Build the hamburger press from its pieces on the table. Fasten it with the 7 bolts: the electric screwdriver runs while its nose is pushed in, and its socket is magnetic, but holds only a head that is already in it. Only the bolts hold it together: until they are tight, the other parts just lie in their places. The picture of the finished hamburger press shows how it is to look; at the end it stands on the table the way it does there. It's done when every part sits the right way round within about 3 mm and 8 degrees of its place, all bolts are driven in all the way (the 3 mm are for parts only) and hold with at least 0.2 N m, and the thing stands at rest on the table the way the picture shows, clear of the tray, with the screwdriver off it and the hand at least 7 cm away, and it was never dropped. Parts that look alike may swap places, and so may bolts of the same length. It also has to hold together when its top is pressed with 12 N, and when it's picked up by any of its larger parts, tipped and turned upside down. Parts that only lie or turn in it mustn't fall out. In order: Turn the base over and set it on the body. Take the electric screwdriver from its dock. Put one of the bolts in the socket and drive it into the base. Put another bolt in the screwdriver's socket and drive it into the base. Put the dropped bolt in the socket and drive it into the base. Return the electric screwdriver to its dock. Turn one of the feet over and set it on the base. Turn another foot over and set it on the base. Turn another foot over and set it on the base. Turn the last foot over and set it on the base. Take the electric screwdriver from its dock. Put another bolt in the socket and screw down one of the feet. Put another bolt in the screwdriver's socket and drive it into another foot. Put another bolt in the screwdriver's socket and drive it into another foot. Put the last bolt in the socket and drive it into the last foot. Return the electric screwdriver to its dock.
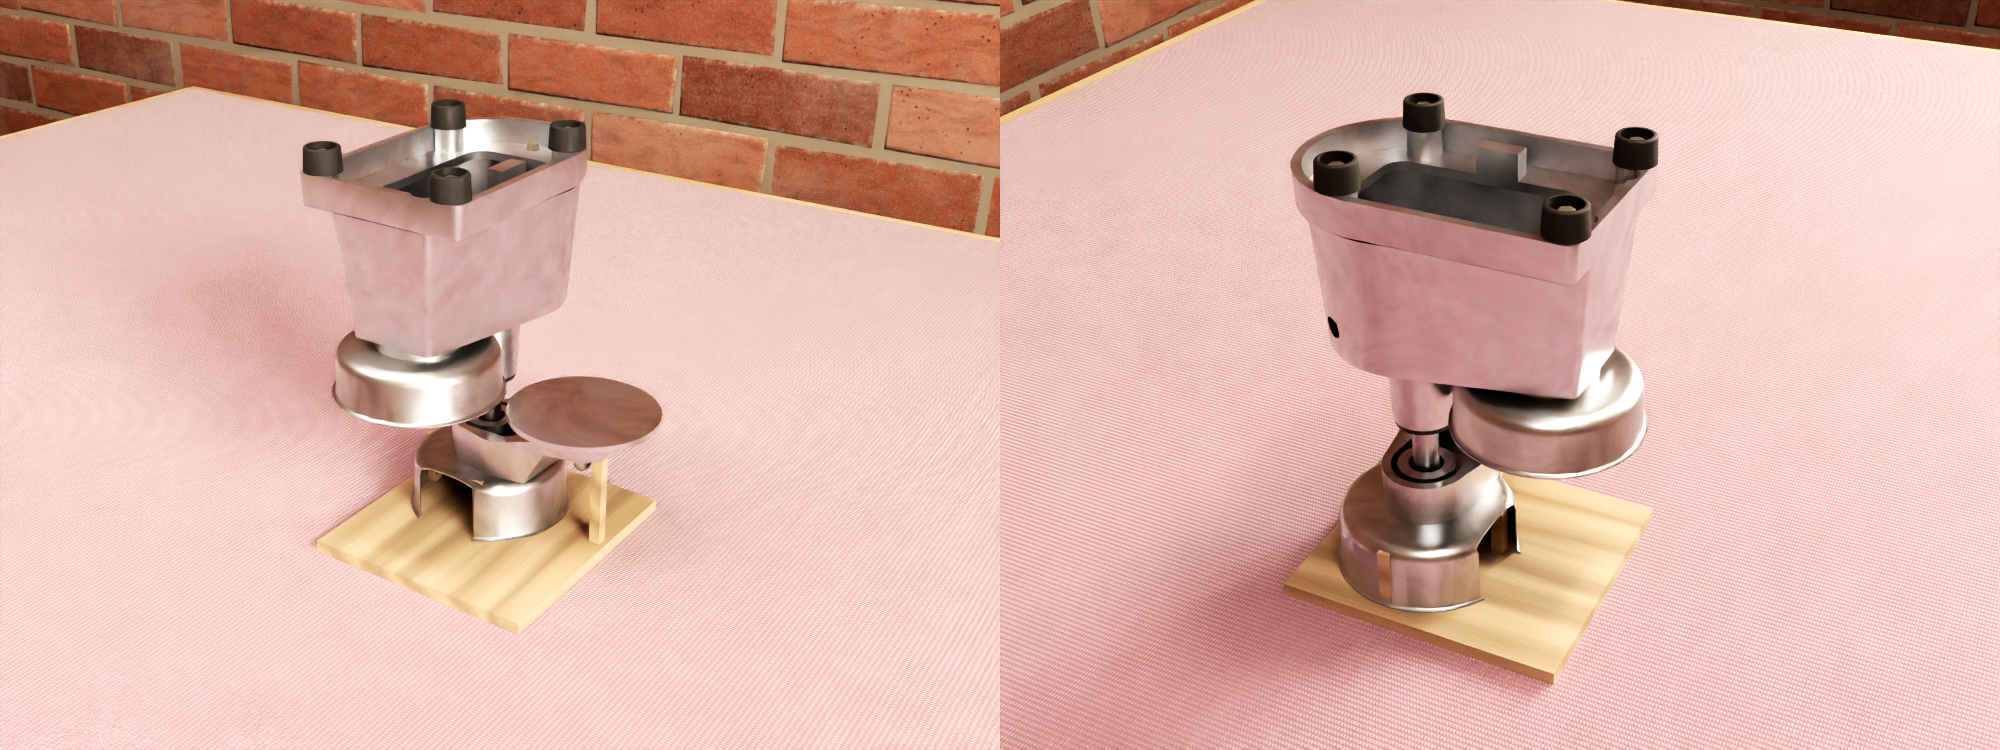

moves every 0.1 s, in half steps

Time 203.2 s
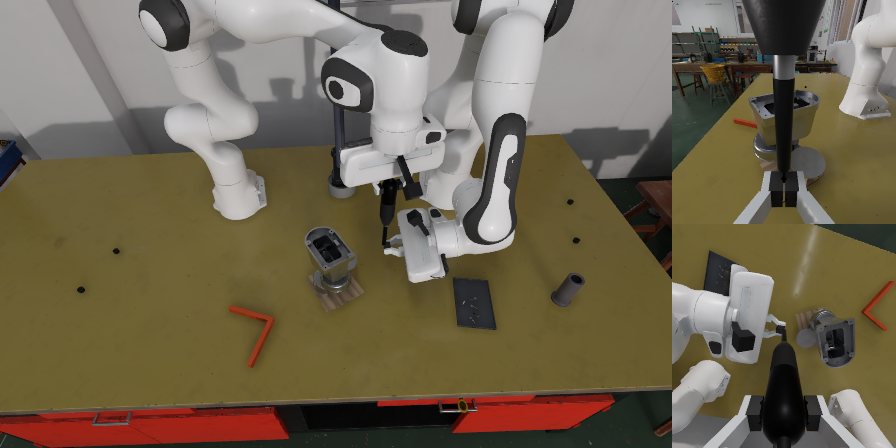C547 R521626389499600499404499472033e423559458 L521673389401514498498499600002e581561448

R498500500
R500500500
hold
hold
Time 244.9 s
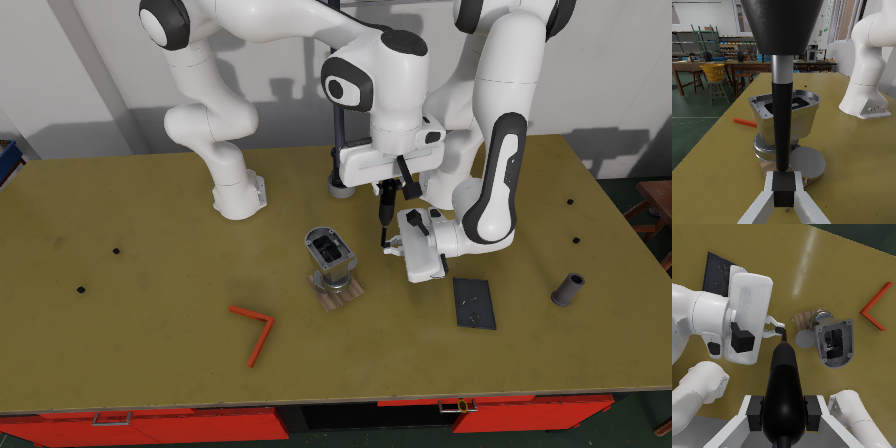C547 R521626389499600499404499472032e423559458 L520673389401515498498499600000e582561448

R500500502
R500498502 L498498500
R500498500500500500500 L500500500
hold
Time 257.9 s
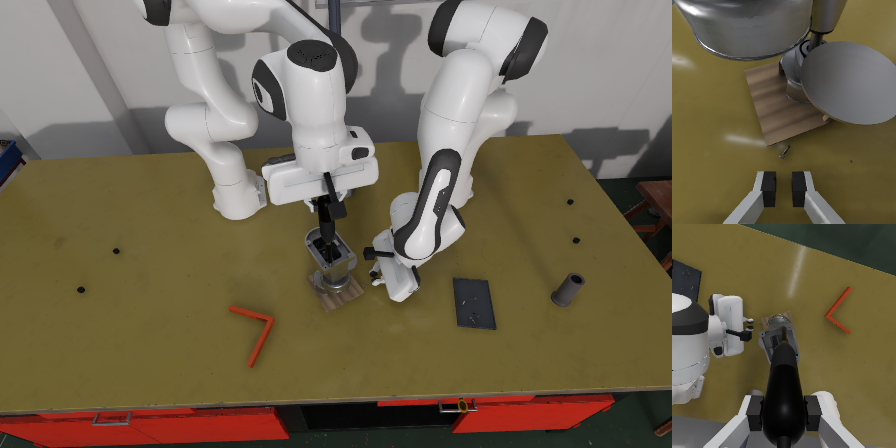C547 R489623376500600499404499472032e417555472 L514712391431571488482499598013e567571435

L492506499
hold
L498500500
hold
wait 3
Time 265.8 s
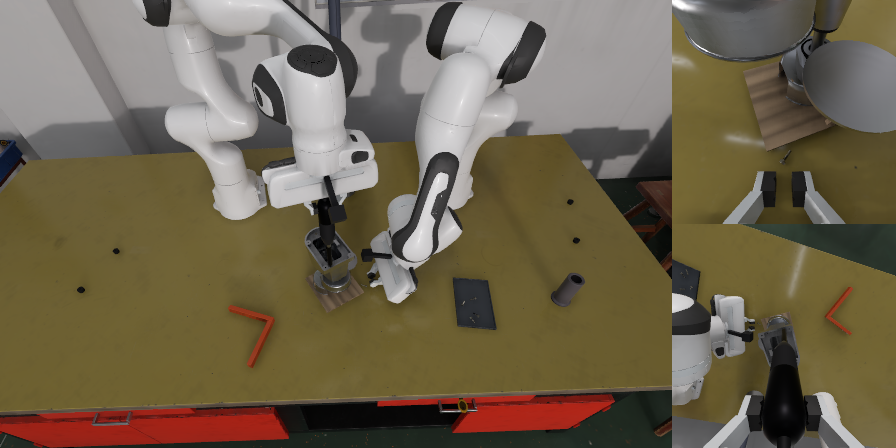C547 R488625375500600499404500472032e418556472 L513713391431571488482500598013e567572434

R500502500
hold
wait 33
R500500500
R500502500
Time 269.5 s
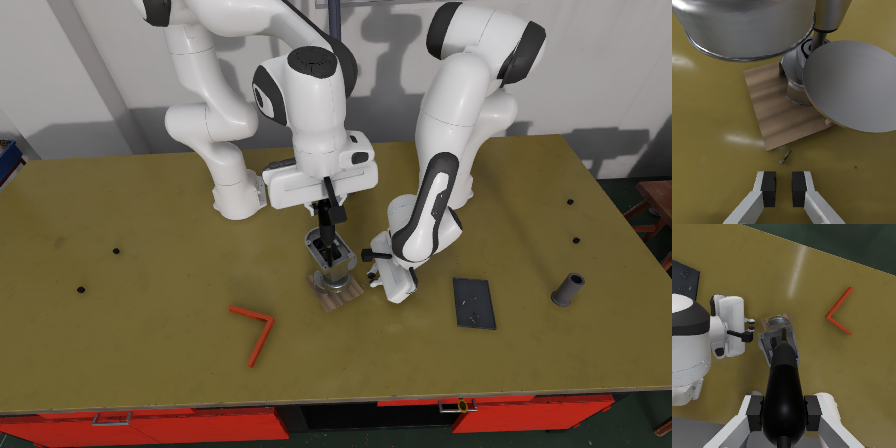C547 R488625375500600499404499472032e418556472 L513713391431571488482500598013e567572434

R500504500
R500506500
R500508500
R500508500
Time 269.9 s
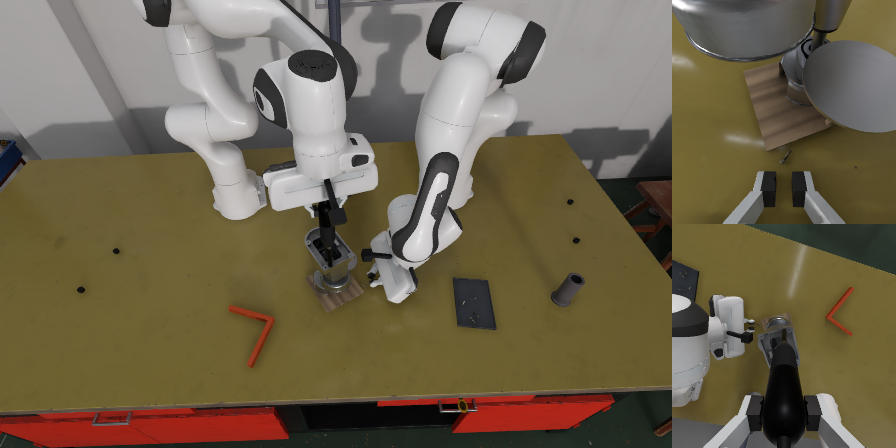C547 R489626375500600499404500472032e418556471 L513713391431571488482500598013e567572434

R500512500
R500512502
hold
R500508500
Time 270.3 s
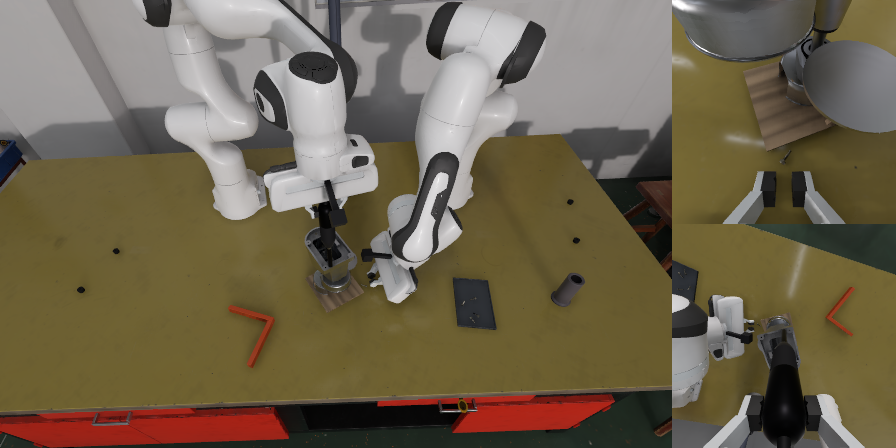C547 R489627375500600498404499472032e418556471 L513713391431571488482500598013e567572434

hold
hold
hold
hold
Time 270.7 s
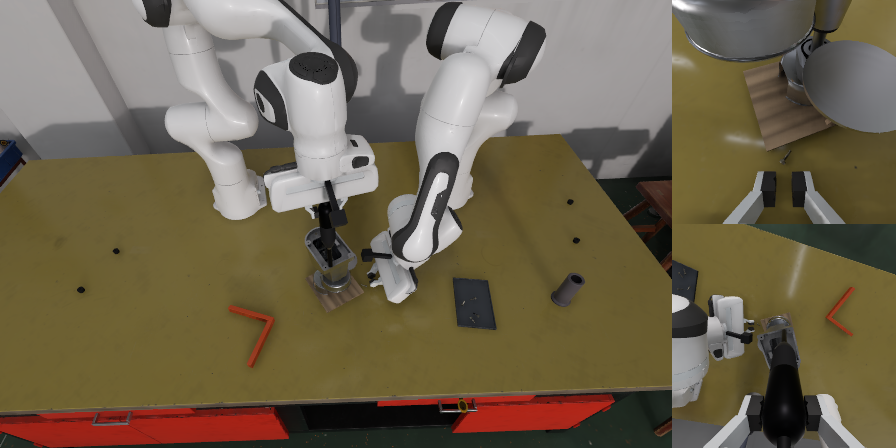C547 R489627375500600499404499472032e418556471 L513713391431571488482500598013e567572434

hold
hold
hold
hold
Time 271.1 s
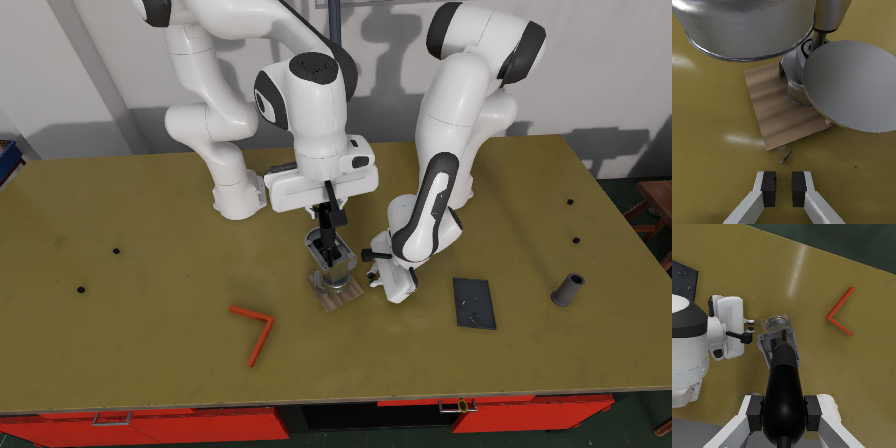C547 R489627375500600499404499472032e418556471 L513713391431571488482500598013e567572434

R500508500
hold
hold
R498508500
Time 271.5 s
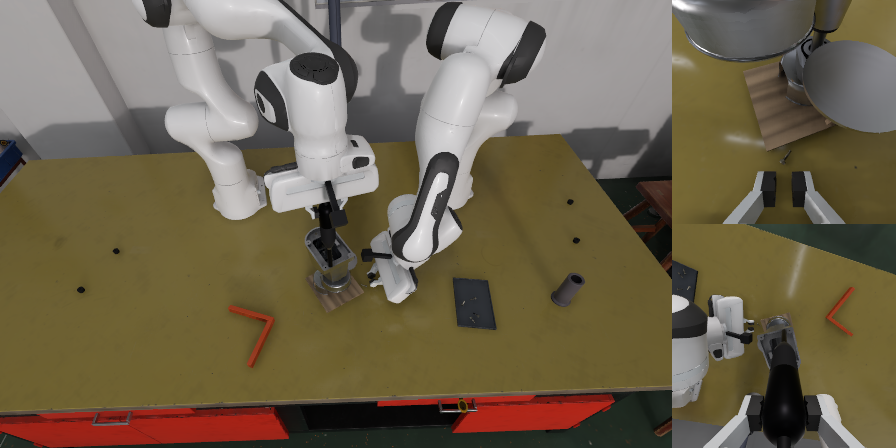C547 R489627375500600499404499472032e418556471 L513713391431571488482500598013e567572434

hold
hold
hold
R500508502
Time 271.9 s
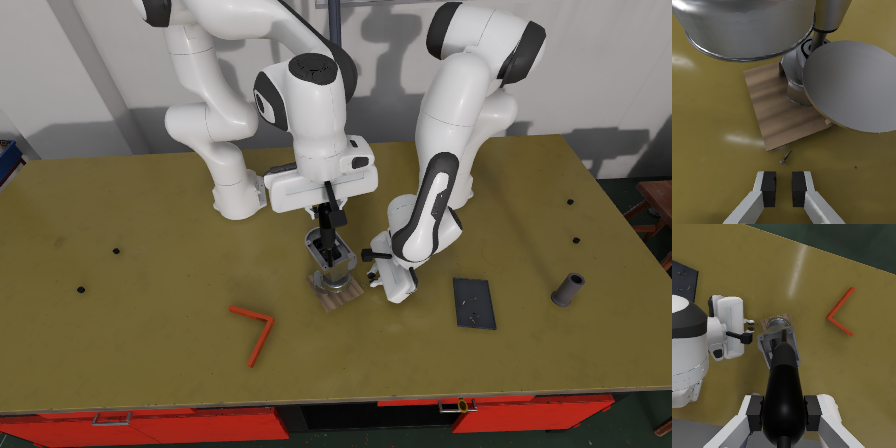C547 R489628375500600499404500472032e418556471 L513713391431571488482500598013e567572434

hold
hold
hold
hold
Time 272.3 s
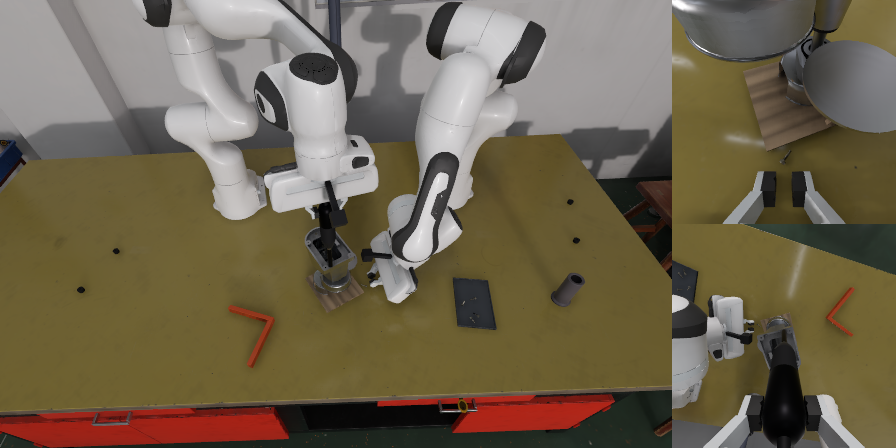C547 R489628375500600498404499472032e418556471 L513713391431571488482500598013e567572434

hold
hold
hold
R498508500
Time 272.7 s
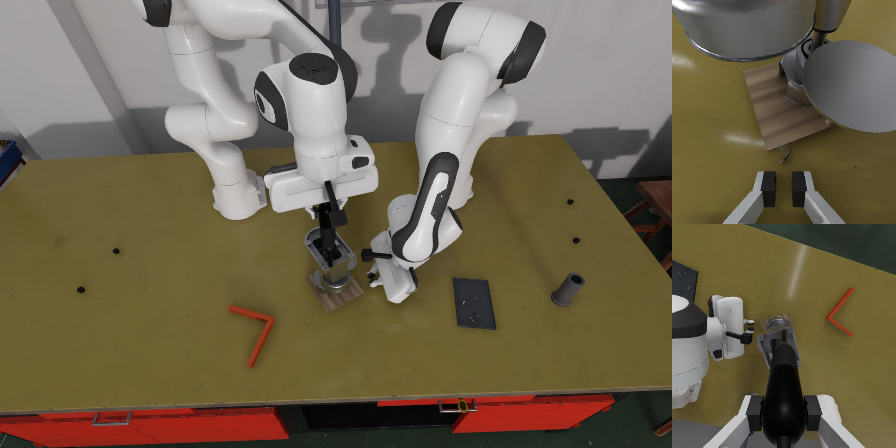C547 R489628375500600498404499472032e418556471 L513713391431571488482500598013e567572434

hold
hold
R500508500
R500510500
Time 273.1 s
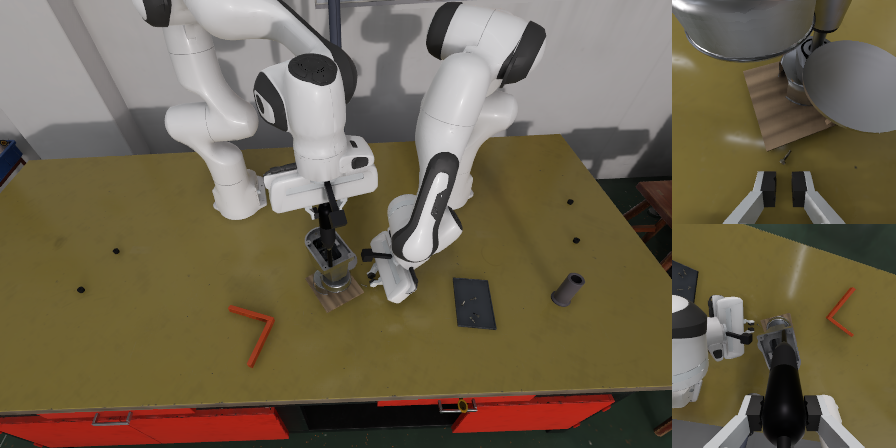C547 R489628375500600498404500472032e418556471 L513713391431571488482500598013e567572434

hold
hold
hold
hold
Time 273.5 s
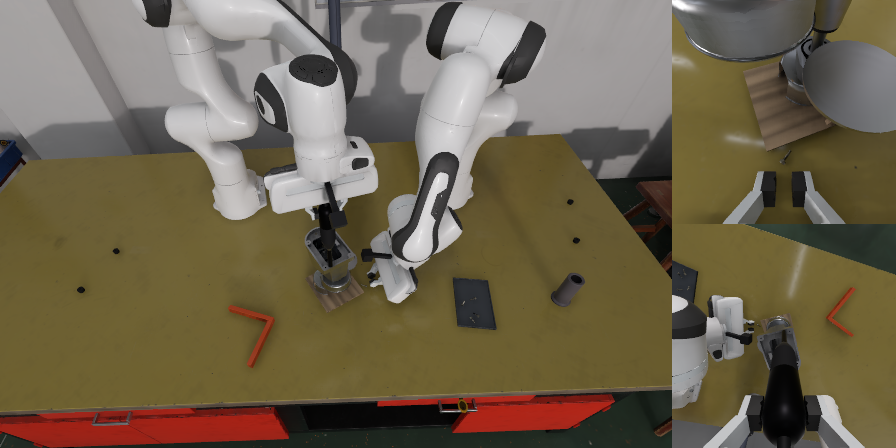C547 R489628375500600498404500472032e418556471 L513713391431571488482500598013e567572434

hold
hold
hold
hold
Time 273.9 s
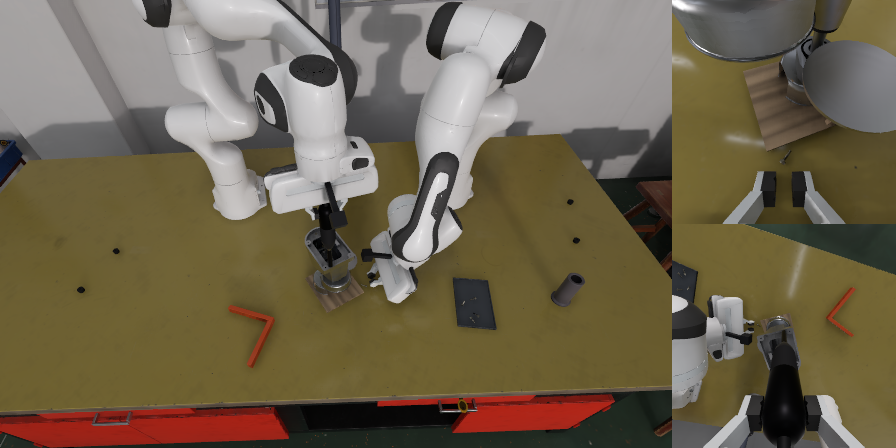C547 R489628375500600498404499472032e418556471 L513713391431571488482500598013e567572434

hold
R500508502
hold
hold
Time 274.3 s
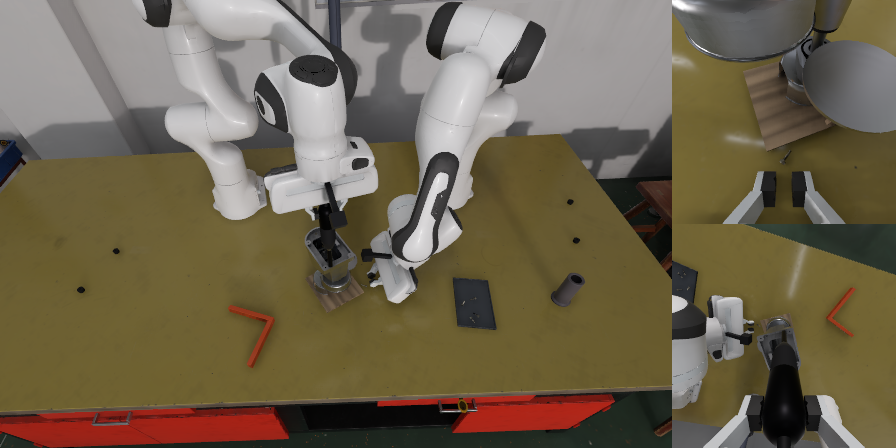C547 R489628375500600498404499472032e418556471 L513713391431571488482500598013e567572434

hold
hold
R500508500
hold
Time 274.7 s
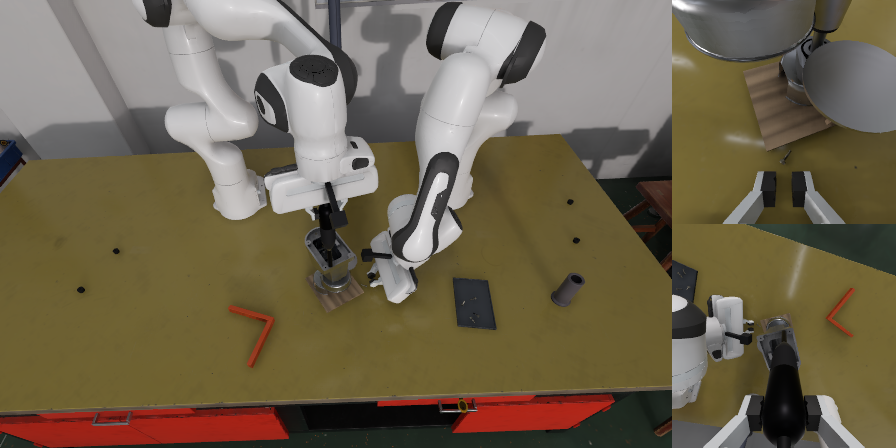C547 R489628375500600498404499472032e418556471 L513713391431571488482500598013e567572434

hold
hold
hold
hold
hold
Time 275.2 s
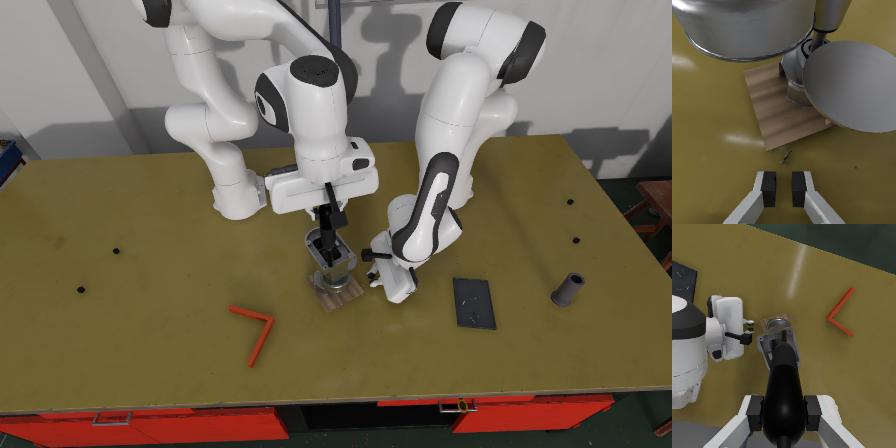C547 R489628375500600498404499472032e418556471 L513713391431571488482500598013e567572434

hold
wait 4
R498504502
R498502502
R498498502
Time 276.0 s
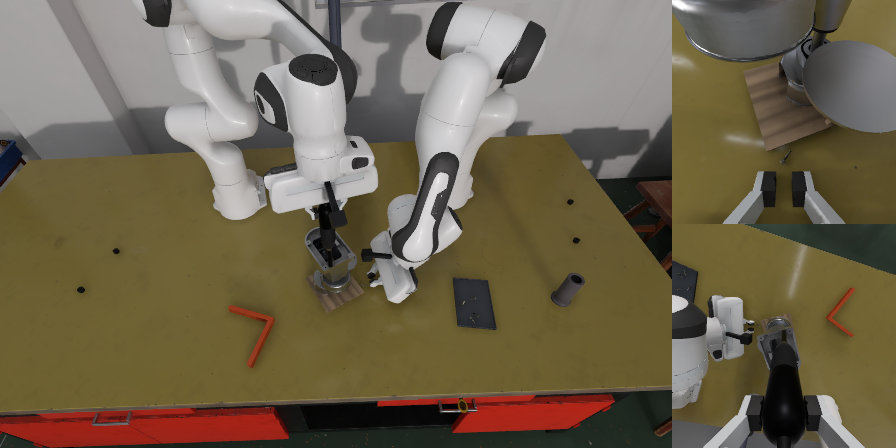C547 R489628375500600498404500472032e418556471 L513713391431571488482500598013e567572434

R500492502
R500486502
R500476502
R500468500
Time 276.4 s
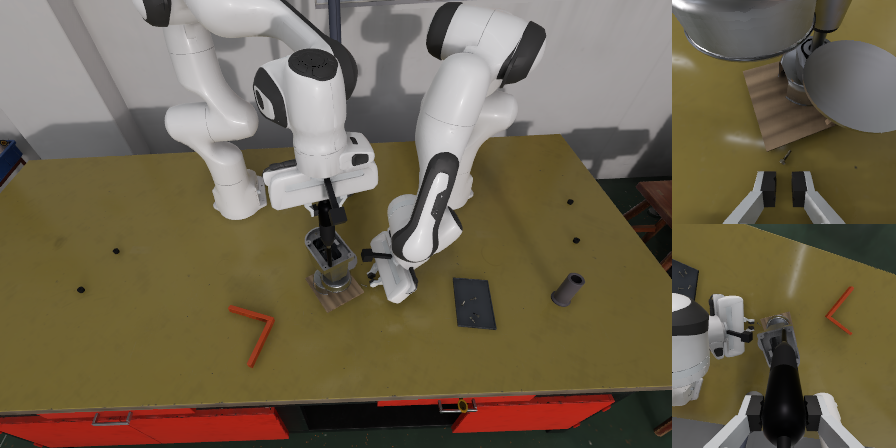C547 R488626376500600499404499472032e418556472 L513713391431571488482500598013e567572434

R500464500
R500470498
R500476498
R500484498
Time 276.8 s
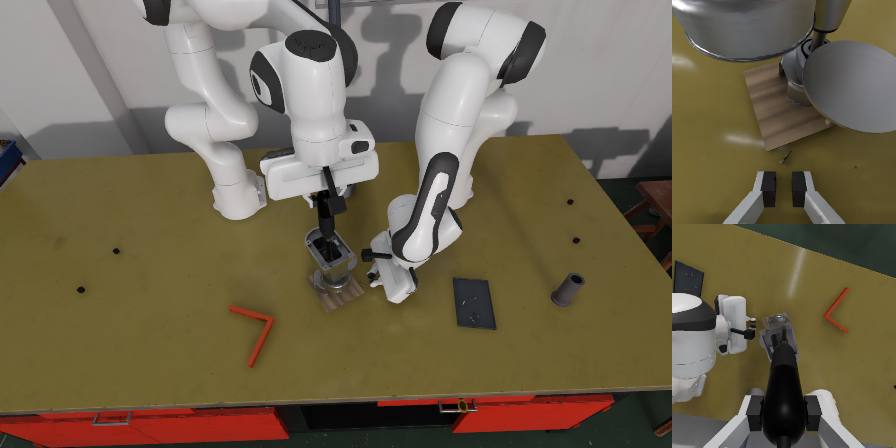C547 R489620375500600498404499472032e417555472 L513713391431571488482500598013e567572434

R498492500
hold
R500498500
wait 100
L498502500
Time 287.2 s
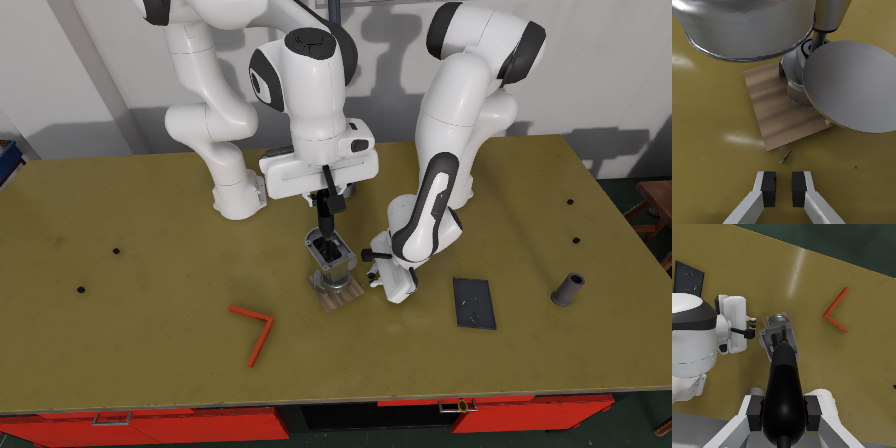C547 R488619375500600499404499472032e417555472 L513713391431571488482500598013e567572434

L496504500
L494506499
L490508497
L488510497
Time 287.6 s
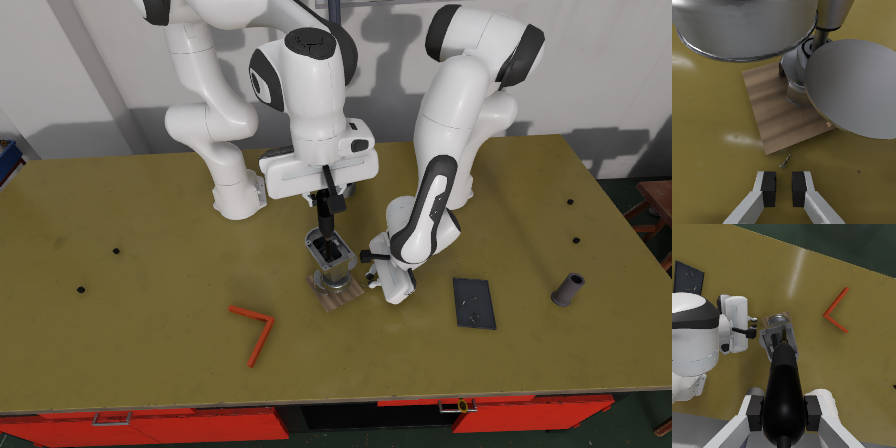C547 R488619375500600499404499472032e417555472 L512714391431571488482500598013e566573433

L486510498
L488510499
L490510499
L494508499
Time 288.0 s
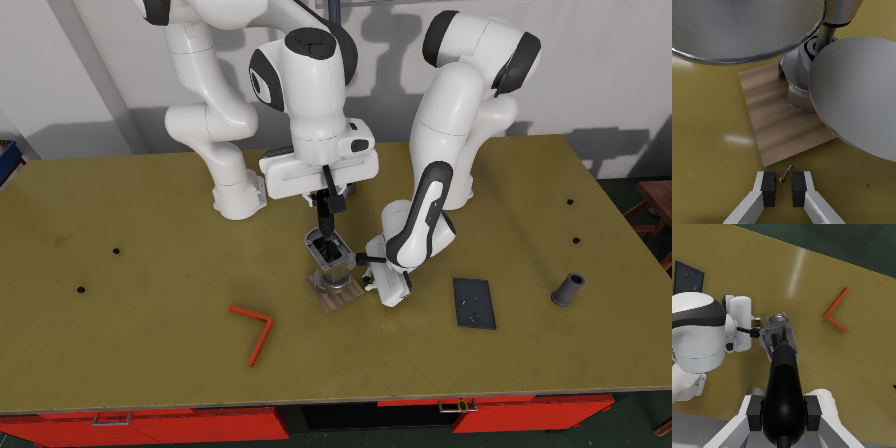C547 R488619375500600499404499472032e417555472 L510716391431571488482500598013e565575431

L498504500
L500504500
hold
L498504500
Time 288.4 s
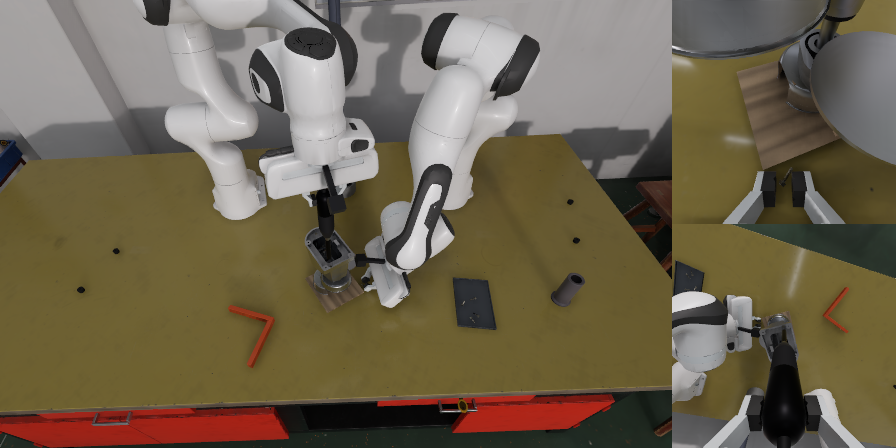C547 R488619375500600499404499472032e417555472 L509717391431571488482499598013e564576430

hold
L498502500
L500500498
L500502498
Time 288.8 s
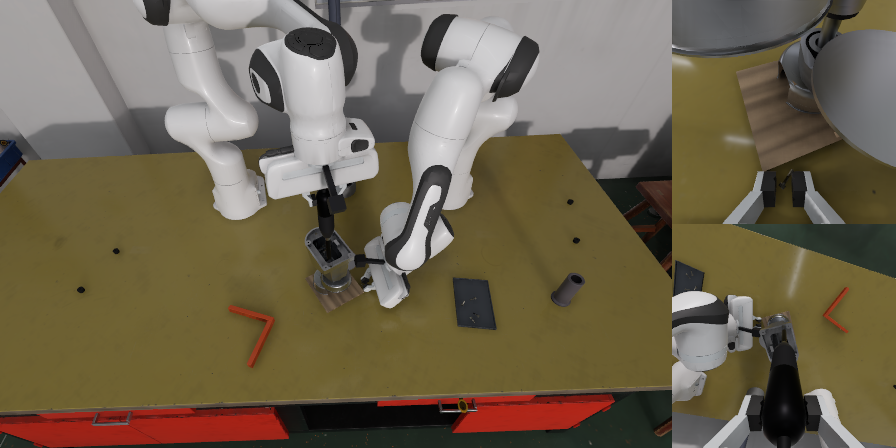C547 R488619375500600499404499472032e417555472 L509718390431571488482500598013e564576430

hold
hold
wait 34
L500500500500500500497
L500498500500500500508
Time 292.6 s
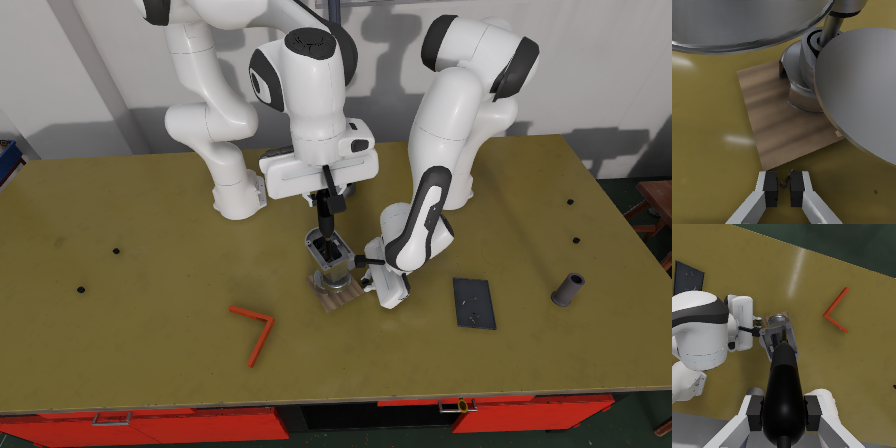C547 R488619375500600499404499472032e417555472 L509718390431571488482500598010e564576429

L500498502500500500497
hold
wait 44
L500498500
L502496500
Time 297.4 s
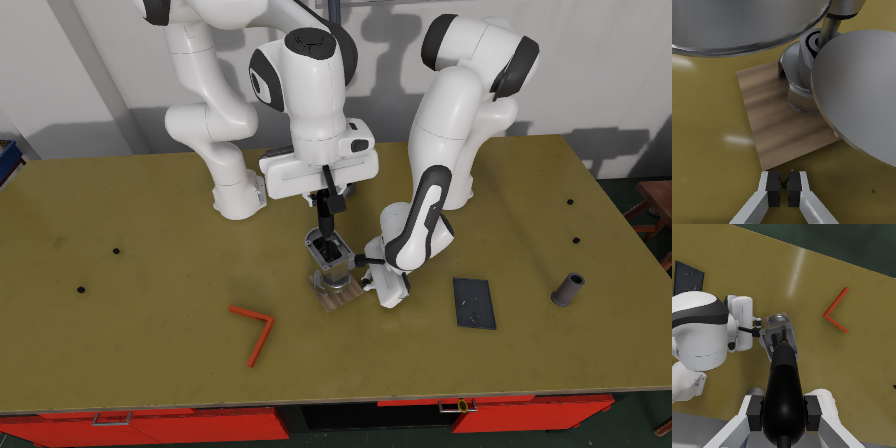C547 R488619375500600499404499472032e417555472 L509717390431571488482499598006e564576430

L508492499
L516488502
L532486505500494500500
L547486509500490500500
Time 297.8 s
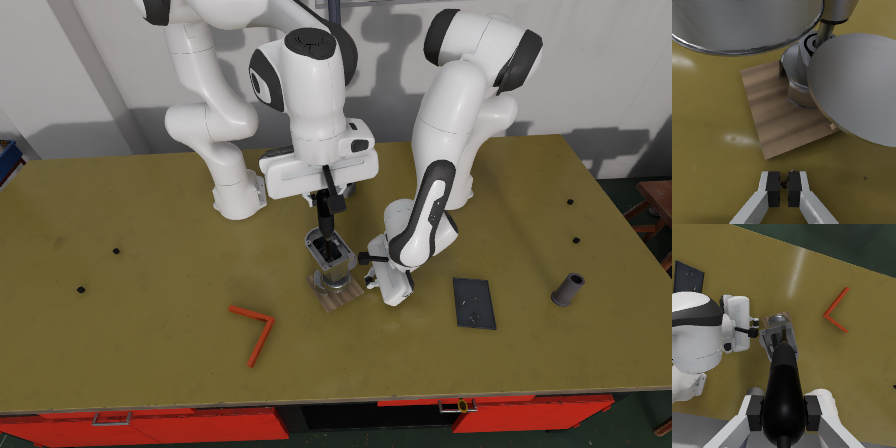C547 R488619375500600499404499472032e417555472 L511716391431571487482500598006e566574432

L565490513500482500500
L576494520500474500500
L584498525500470500500
L584498523500468500500
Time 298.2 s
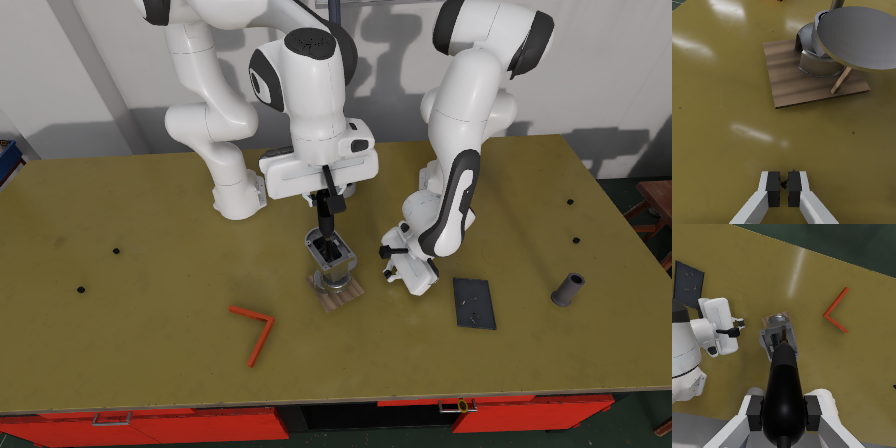C547 R488619375500600499404500472032e417555472 L528714395435571475464500593006e571569437

L572504518500472500500
L557508516500480500500
L535514510502488500500
L516514504
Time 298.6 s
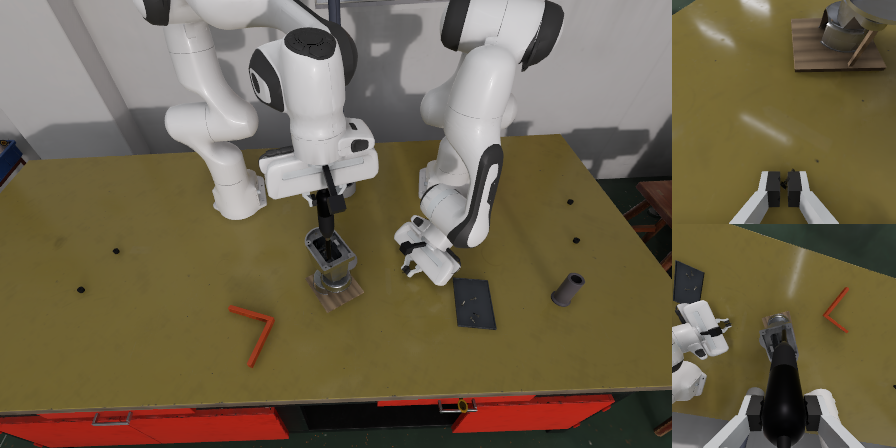C547 R488619375500600499404500472032e417555472 L539715398439571465451500587006e574568438

L502514500
L500510500500500500500
L500506500
hold
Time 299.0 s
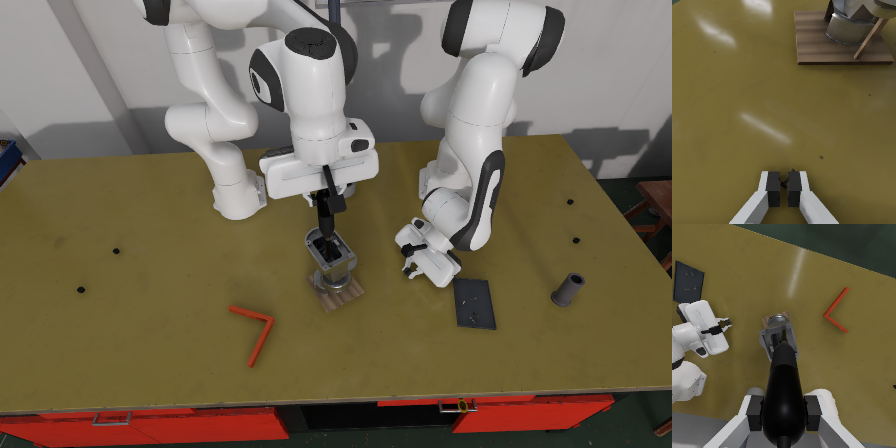C547 R488619375500600499404499472032e417555472 L540717398439571465449500586006e574569435

L500500498
hold
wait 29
L500500500500500500508
hold
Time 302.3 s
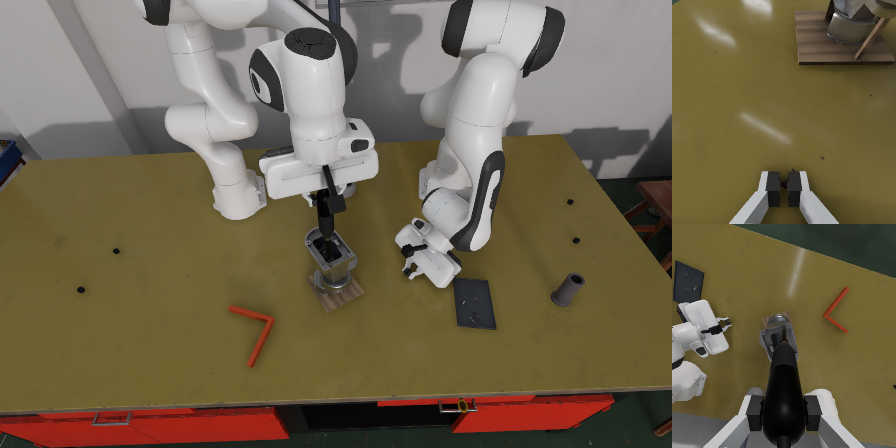C547 R488619375500600499404499472032e417555472 L540717398439571465449500586006e574569435

hold
hold
L500498500
L500494500
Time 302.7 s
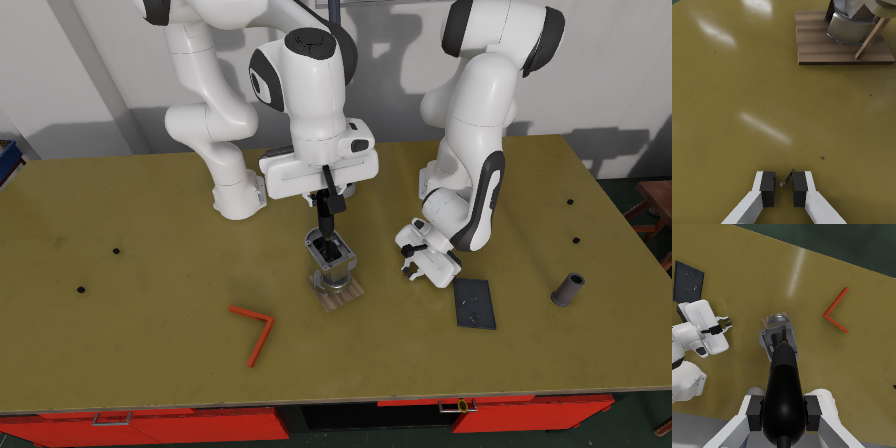C547 R488619375500600499404499472032e417555472 L540717398439571465449500586014e574569435

L500488500498502498500
L500480500496504496500
L500478500493512491500
L500480500488520485500
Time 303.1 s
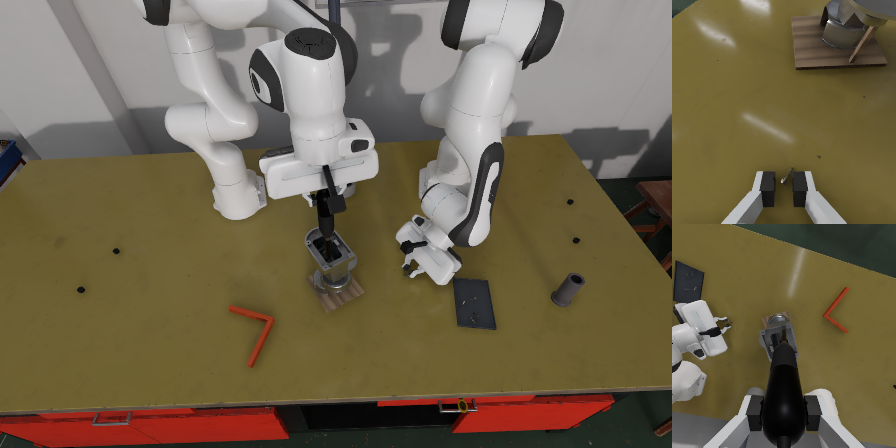C547 R488619375500600499404499472032e417555472 L540714398440572465451502587014e574566440

L500486500482530478496
L500492500479538472500
L498498500477542469500
L498498500477544469500
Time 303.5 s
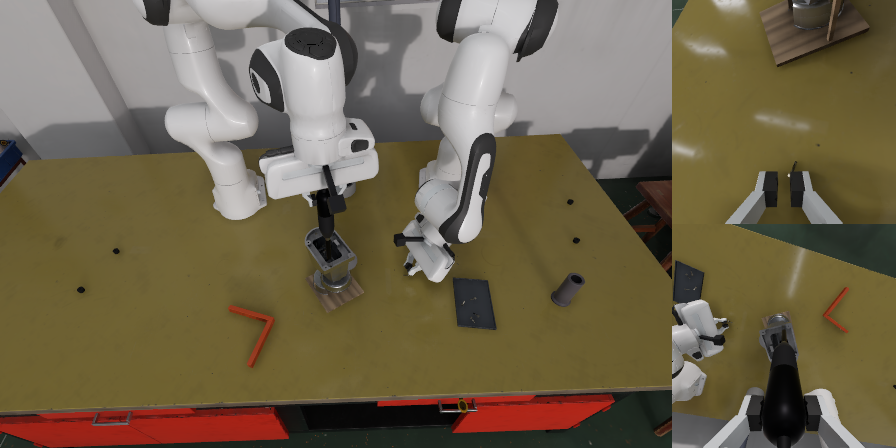C547 R488619375500600499404499472032e417555472 L540712398446578469480524595010e572565443

L498498500479544470500
L498496500479544470500
L498498500481546472500
L498498500481548472500
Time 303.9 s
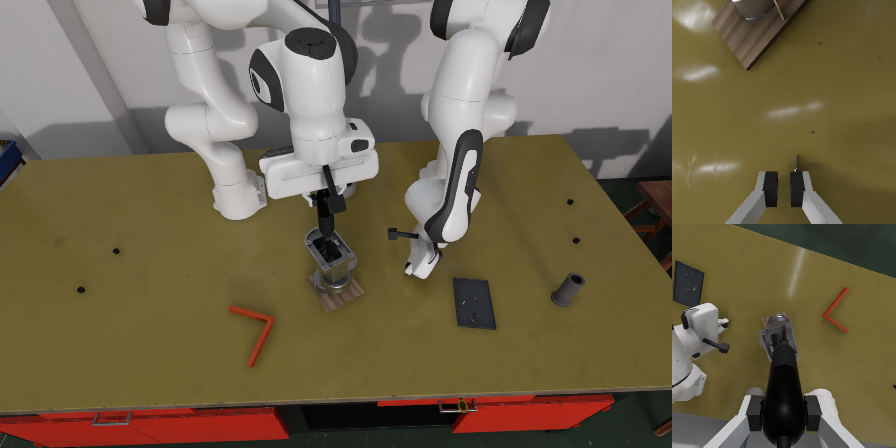C547 R488619375500600499404499472032e417555472 L540711398453584473513537592010e569565445

L498500500483548474500
L498500502483548474500
L500500502483548474500
L498500502485550476500
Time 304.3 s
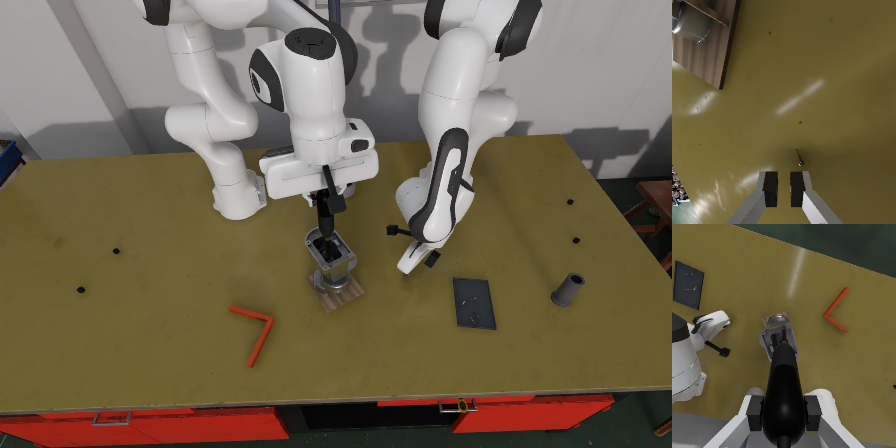C547 R488619375500600499404499472032e417555472 L540711398460589477551542575010e566565445

L498500502486550478500
L498500502486552478500
L498500502486552478500
L498500502488552479500
